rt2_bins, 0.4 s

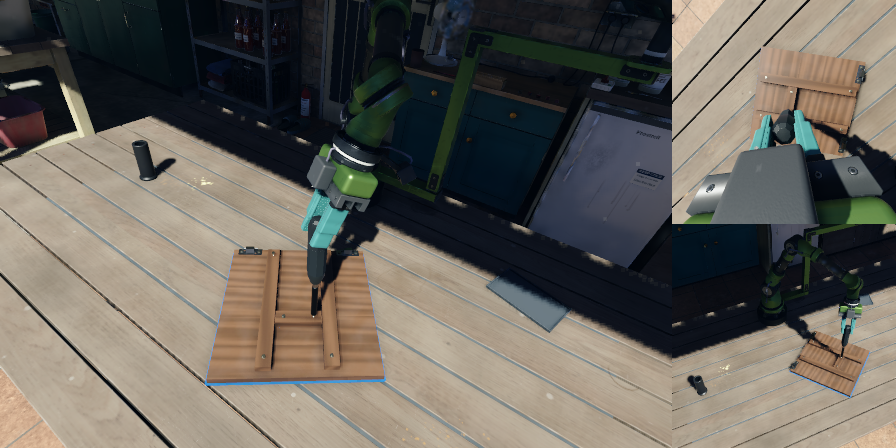R 440 186 234, 31 -19 -93, -53 -85 0, 29. Camera 792 431 593, -67 -40 -62, -57 82 8

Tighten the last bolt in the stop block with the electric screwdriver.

0 128 128 126 128 128 128 255
